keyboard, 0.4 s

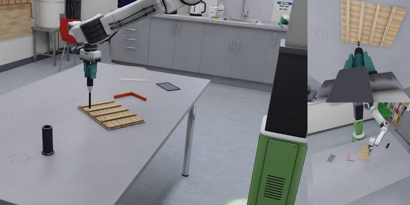R -274 480 1661, 0 100 0, 82 0 -58, 31. Base. Camera 682, 2 34 94, 100 -7 0

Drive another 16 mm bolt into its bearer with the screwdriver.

> f3 x31
